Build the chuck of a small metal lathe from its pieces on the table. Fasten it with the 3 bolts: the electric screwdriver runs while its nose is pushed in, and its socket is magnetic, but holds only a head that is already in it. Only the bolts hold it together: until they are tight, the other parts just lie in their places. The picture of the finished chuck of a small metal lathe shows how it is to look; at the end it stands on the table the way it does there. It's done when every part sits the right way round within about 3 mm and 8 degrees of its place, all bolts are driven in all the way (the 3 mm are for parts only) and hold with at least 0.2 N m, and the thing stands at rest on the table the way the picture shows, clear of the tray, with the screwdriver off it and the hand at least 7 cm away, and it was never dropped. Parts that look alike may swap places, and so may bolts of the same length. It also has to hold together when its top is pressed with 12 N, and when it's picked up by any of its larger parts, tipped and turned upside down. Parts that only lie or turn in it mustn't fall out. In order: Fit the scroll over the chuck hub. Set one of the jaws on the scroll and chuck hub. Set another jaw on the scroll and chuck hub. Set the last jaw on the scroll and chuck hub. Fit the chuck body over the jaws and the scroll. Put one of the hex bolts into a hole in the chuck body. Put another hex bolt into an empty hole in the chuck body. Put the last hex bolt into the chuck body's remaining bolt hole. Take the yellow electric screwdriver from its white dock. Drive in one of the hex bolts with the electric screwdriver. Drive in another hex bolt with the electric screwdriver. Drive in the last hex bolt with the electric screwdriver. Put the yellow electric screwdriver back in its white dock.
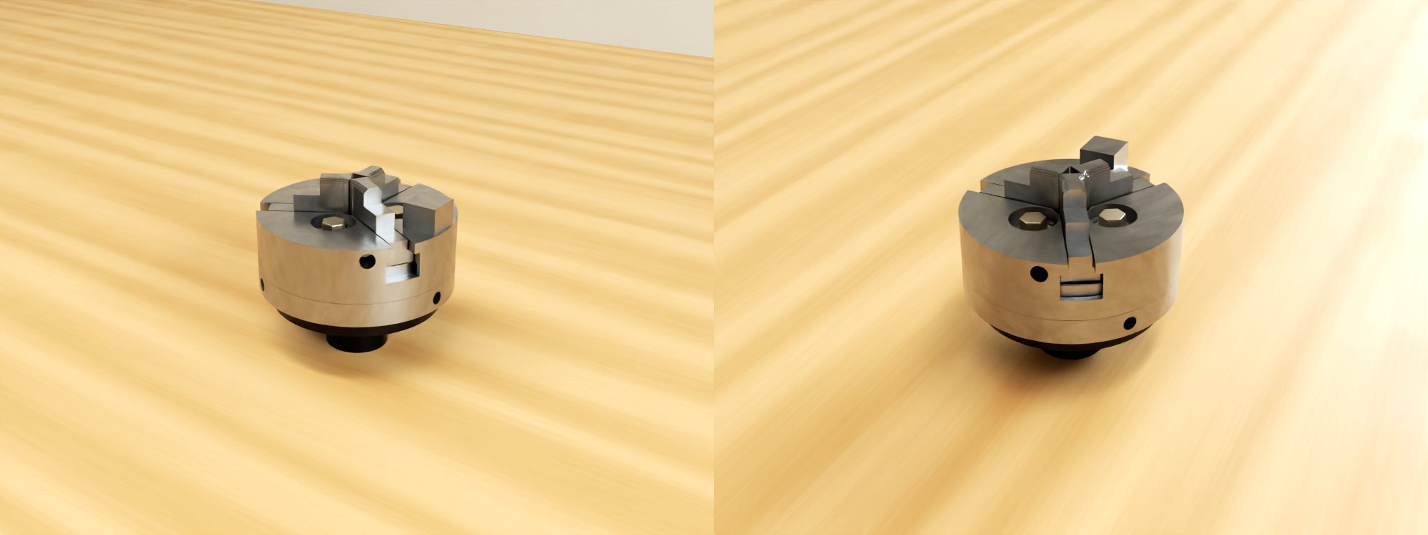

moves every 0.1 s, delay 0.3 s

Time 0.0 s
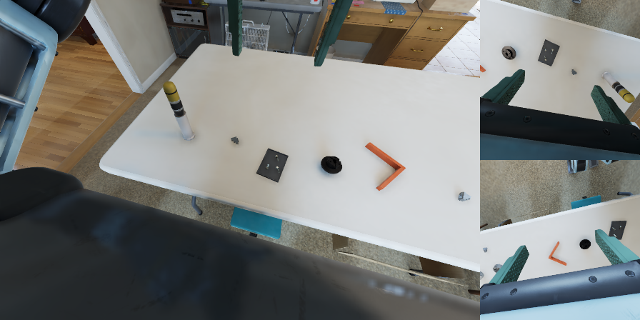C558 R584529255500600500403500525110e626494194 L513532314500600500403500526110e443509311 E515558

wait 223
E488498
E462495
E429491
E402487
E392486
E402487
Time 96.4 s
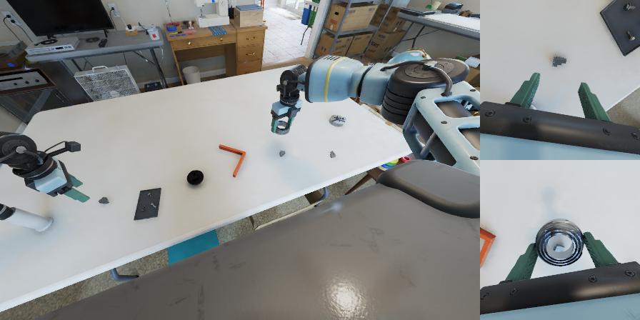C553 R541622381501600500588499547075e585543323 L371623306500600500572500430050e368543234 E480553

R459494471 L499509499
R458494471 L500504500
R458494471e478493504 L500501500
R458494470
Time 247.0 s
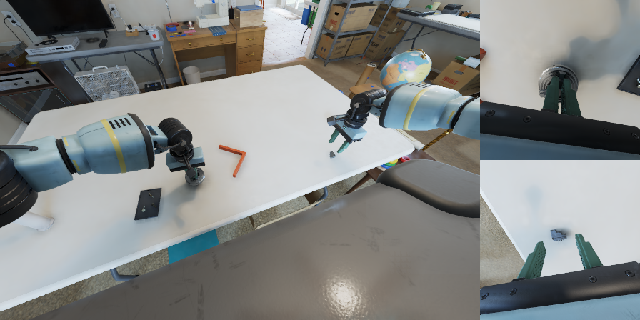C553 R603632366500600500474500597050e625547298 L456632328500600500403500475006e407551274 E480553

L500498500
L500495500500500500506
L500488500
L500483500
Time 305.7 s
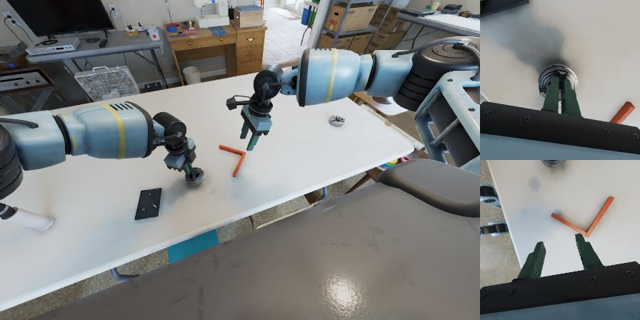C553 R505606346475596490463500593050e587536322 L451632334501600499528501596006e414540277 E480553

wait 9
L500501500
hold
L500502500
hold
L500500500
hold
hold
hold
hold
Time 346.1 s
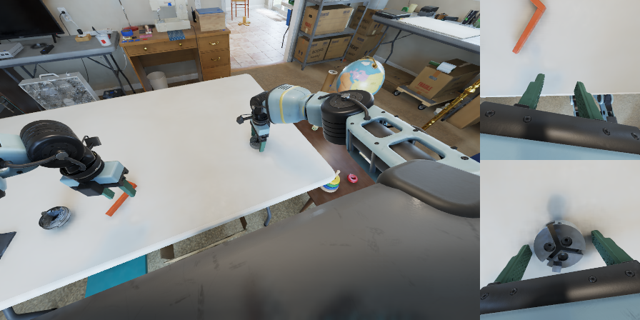C553 R520645383500600500470500595099e560560324 L414611299500600499599500511050e373529240 E480553

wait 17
R500500500500500500460
R500500500500500500460
R500500500500500500460
R500500500500500500490
R500500500500500500490
R500500500500500500490
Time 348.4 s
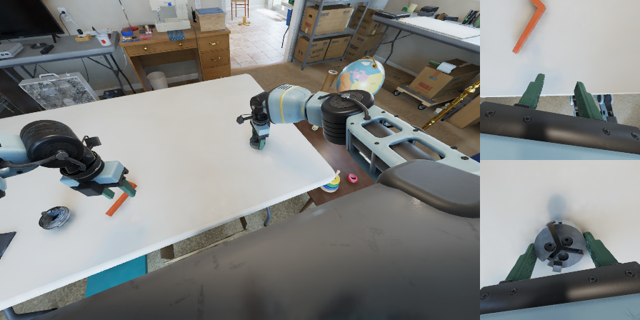C553 R520645383500600500470500595075e560560324 L414611299500600499599500511050e373529240 E480553

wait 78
R500498500
R500493500
R500483500e507485503
R500470499
R500462499
R500460500
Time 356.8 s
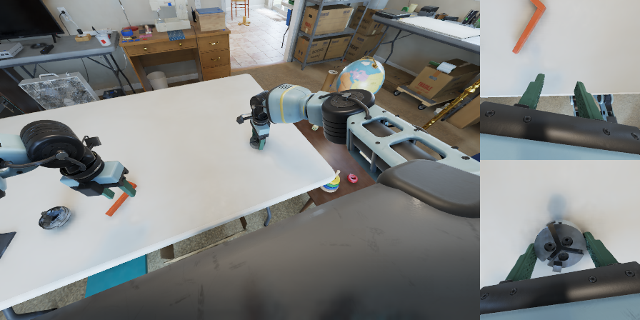C553 R520643383500600499470501595075e562557325 L414611299500600499599500511050e373529240 E480553

R500466500
R500475500
R500486500
R500494500
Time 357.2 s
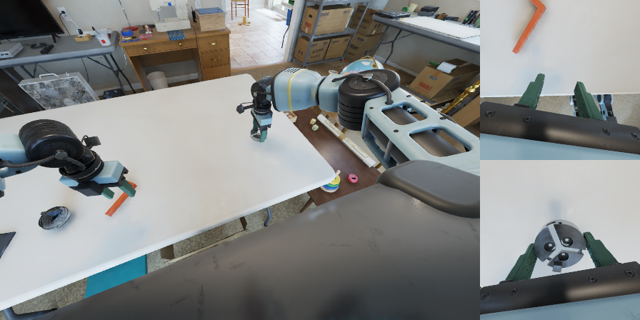C553 R521627383500600500470500595075e567547326 L414611299500600499599500511050e373529240 E480553

hold
hold
hold
hold
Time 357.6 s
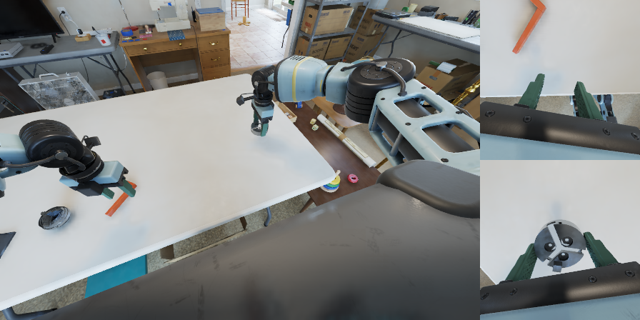C553 R521622383500600500470500595075e568545326 L414611299500600499599500511050e373529240 E480553

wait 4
B500502500
B500506500
B500509500
B500511500
B500513500
B500516500
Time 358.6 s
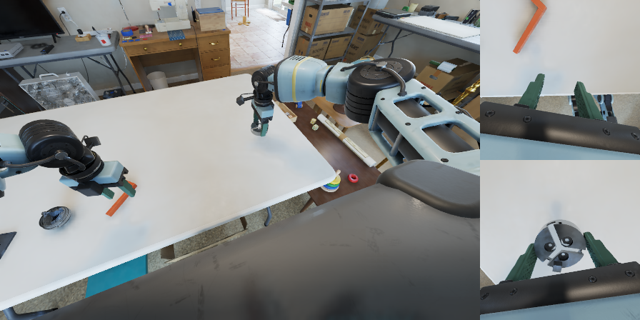C553 R520622383500600500470500595075e567545326 L413611299500600499599500511050e372528240 E480553

B500519500
B500521500
B500523500
B500526500
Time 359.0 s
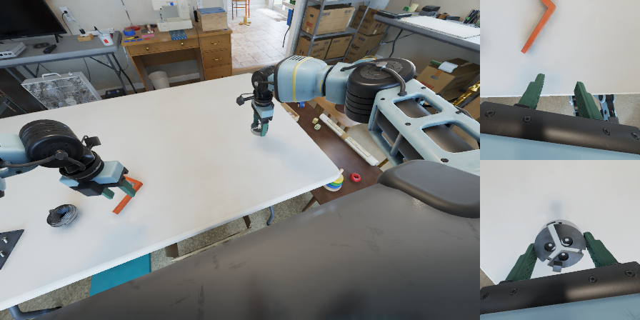C553 R520622383500600500470500595075e566545325 L413611299500600499599500511050e371528239 E480553

B500528500
B500530500
B500531500
B500533500
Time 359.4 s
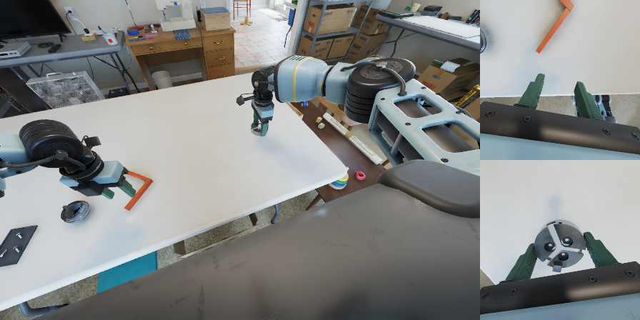C553 R520622383500600500470500595075e566545325 L413611299500600499599500511050e371529239 E480553

B500534500
B500536500
B500537500
B500538500
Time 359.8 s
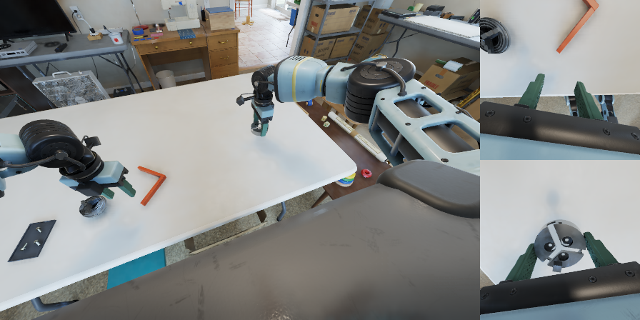C553 R520622383500600500470500595075e566545325 L414611299500600499599500511050e371529239 E480553

B500538500
B500539500
B500540500
B500540500
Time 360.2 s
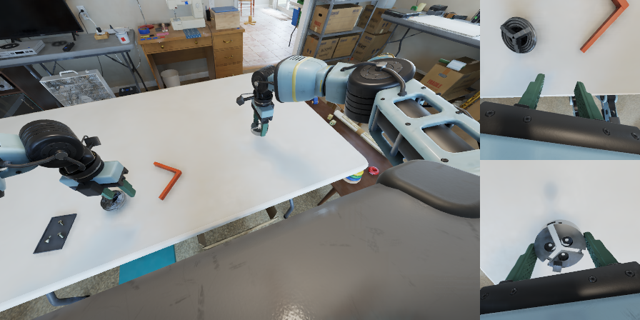C553 R521622383500600500470500595075e566545325 L414611299500600499599500511050e371529239 E480553

B500539500
B500539500
B500539500
B500538500
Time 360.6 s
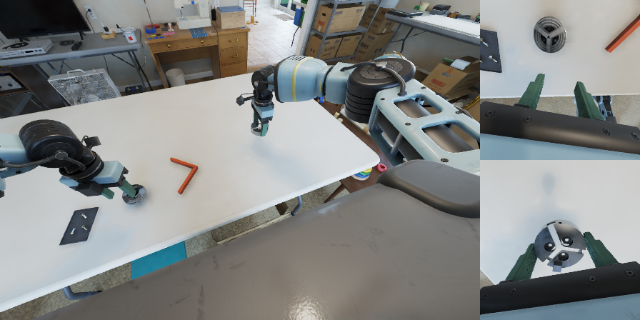C553 R521622383500600500470500595075e566545325 L414611299500600499599500511050e371529239 E480553

B500538500
B500537500
B500535499
B500533500
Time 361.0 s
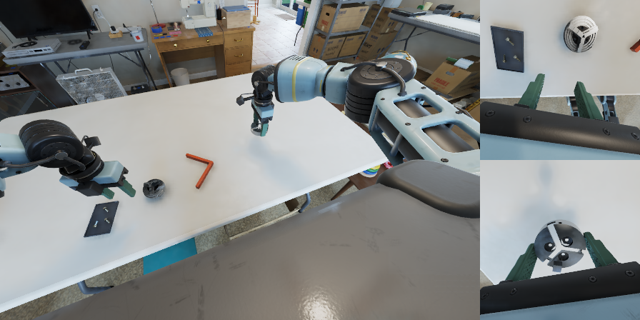C553 R521622383500600500470500595075e566545325 L414611299500600499599500511050e371529239 E480553

B500532500
B500531500
B500529500
B500527500
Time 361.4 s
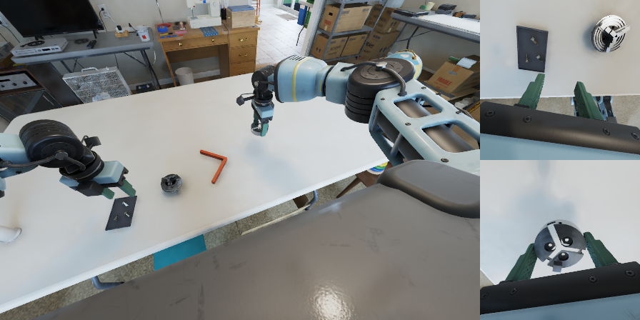C553 R521622383500600500470500595075e566545325 L414611299500600499599500511050e371529239 E480553

B500525500
B500522500
B500520500
B500517500
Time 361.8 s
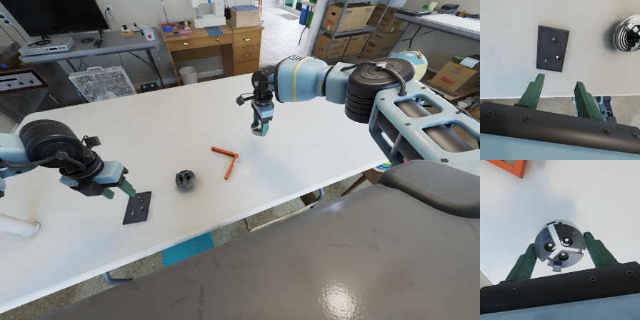C553 R521622383500600500470500595075e566545325 L414611299500600499599500511050e372529240 E480553

B500515500
B500512500
B500510500
B500507500
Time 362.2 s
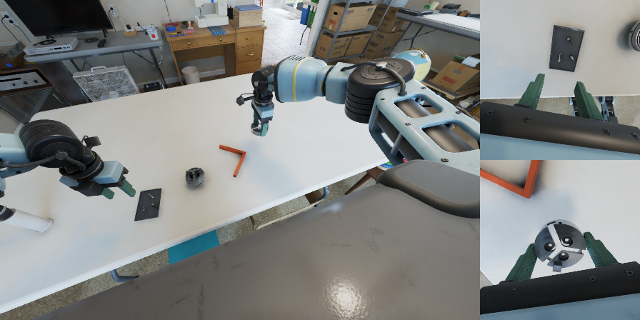C553 R521622383500600500470500595075e567545326 L414611299500600499599500511050e372529240 E480553

B500504500
hold
hold
hold
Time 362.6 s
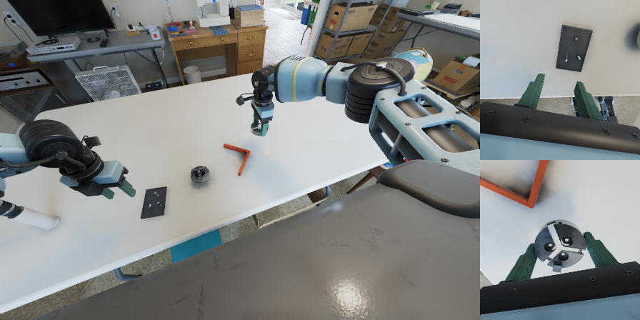C553 R521622383500600500470500595075e568545326 L414611299500600499599500511050e373529240 E480553

hold
hold
hold
hold
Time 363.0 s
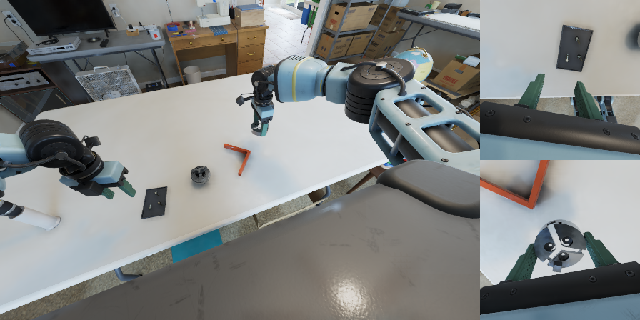C553 R520622383500600500470500595075e567545326 L414611299500600499599500511050e373529240 E480553

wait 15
R497498498500498500500 L502500500
R492497495500495500500 L505500499
R483496489500490500500 L506504499
R474495483500484500500 L506511499
R466494478500479500500 L504518499
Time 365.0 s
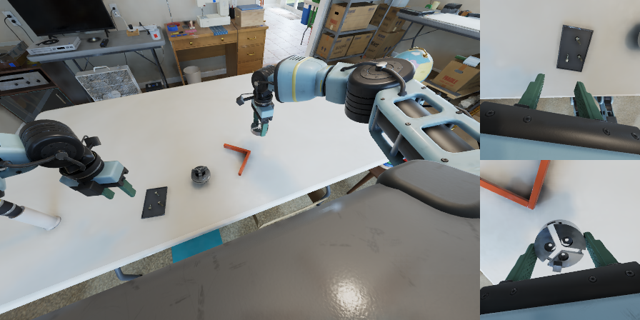C553 R520622382500600500468500595075e567545326 L414611299500600499599500511050e373528240 E480553

R460492475500475500500 L501523499501500500500
R457492474500474500500 L499521499
R457493473500474500500 L499514500
R458494473500474500500 L500506500
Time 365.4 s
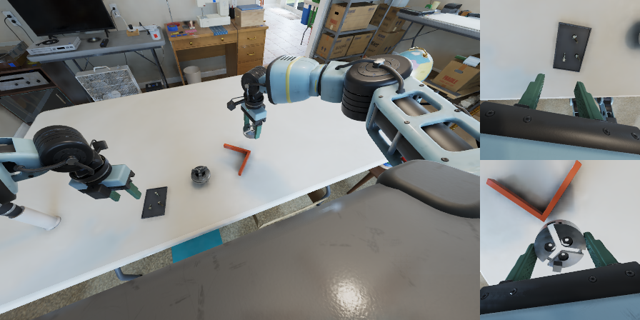C553 R507620374500600500444500583075e562543326 L416617299500600499599500511050e374532242 E480553

R457494473500473500500 L500502500
R457493474500473500500e469496496
R457493474500474500500
R458492475500474501500
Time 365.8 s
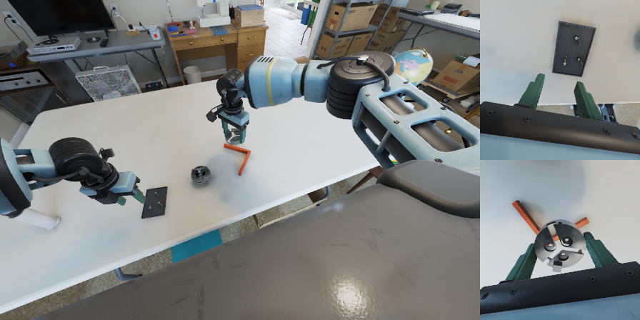C553 R489617363500600500416500555075e552542325 L416622299500600500599500511050e374534243 E480553

R458492475500474500500
R462493477500476500500
R466494480500479500500
R475496486500484500500
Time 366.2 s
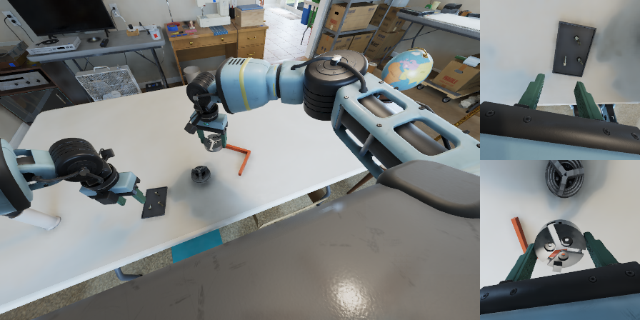C553 R470614351500600500401500517075e538542322 L416622299500600500599500511050e374534243 E480553

R483497491500490500500
R492498496500495501500
hold
R500499500
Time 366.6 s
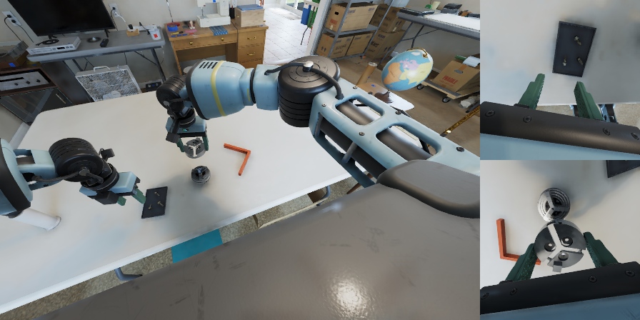C553 R457612344501600500401501488075e527543318 L416622299500600500599500511050e374534243 E480553

hold
hold
hold
hold
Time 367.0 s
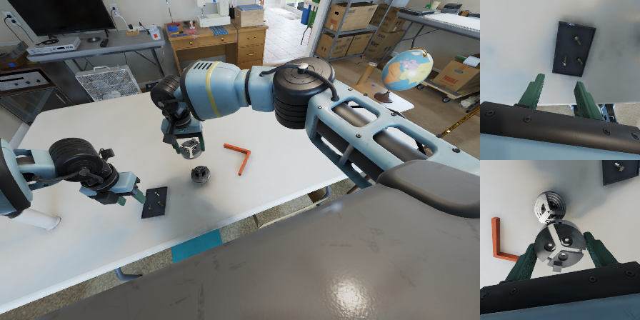C553 R455612343500600500401500486075e527543318 L416622299500600500599500511050e374534243 E480553

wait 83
R500500499
R501502497500502499500
R503505493500505499500
R506511487500510500500
R509516484500513500500
R510518484500513500500
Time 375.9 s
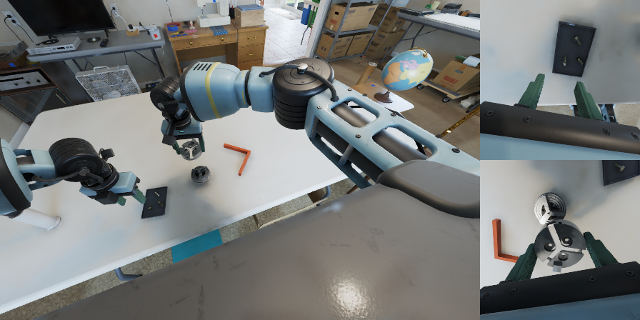C553 R456613341501600500401501489075e528543318 L416622299500600500599500511050e374534243 E480553

R507518486500512500500
R504517491500508500500e503504501
R502516495500504500500
R501513498
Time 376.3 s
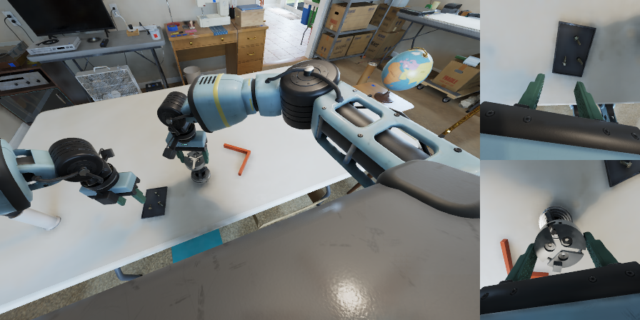C553 R460621335500600500400500508075e532545320 L416622299500600500599500511050e374534243 E480553

R501511499
R500507500
R500504500
hold
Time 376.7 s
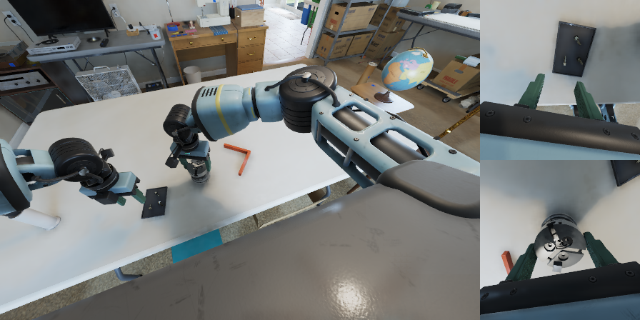C553 R460627333500600500401500512075e532547320 L416622299500600500599500511050e374534243 E480553

hold
hold
hold
hold
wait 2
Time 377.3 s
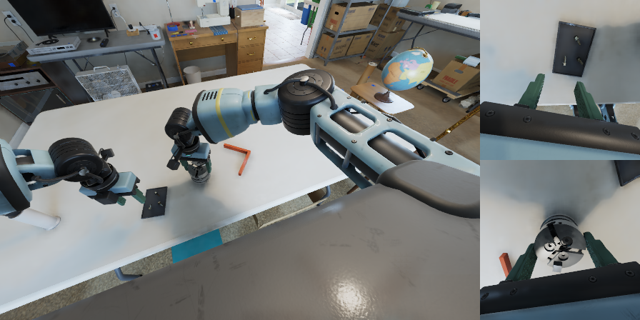C553 R460628333500600500401500512075e532548320 L416622299500600500599500511050e374534243 E480553

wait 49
R500500500
R500502499
R500503499
R500503499
R500503500
R500504500
R500504500
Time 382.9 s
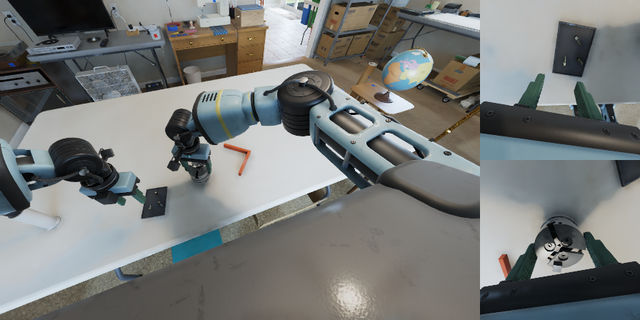C553 R460630333500600500401500512075e532549320 L416622299500600500599500511050e374534243 E480553

R500504500
R500499500
hold
hold
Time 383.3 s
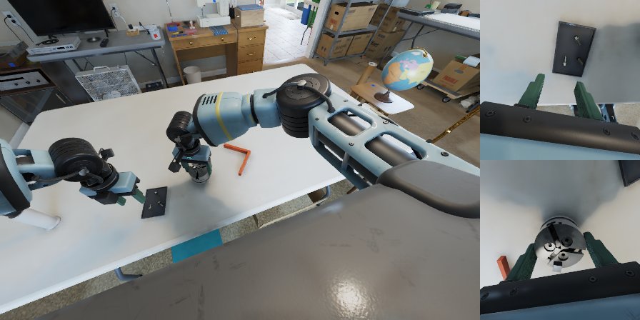C553 R460631333500600500401500512075e531550320 L416622299500600500599500511050e374534243 E480553

hold
hold
hold
hold
hold
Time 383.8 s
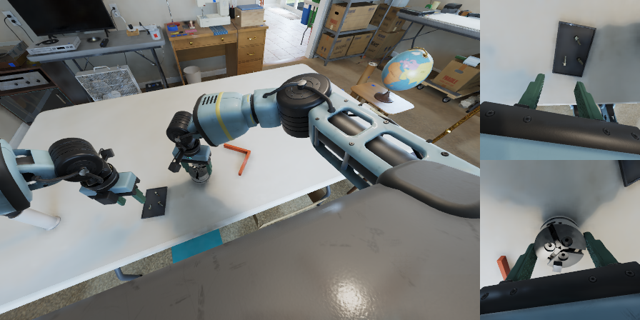C553 R460631333500600500401500512075e531550320 L416622299500600500599500511050e374534243 E480553

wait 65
R500500500
hold
R500501500
R500501499
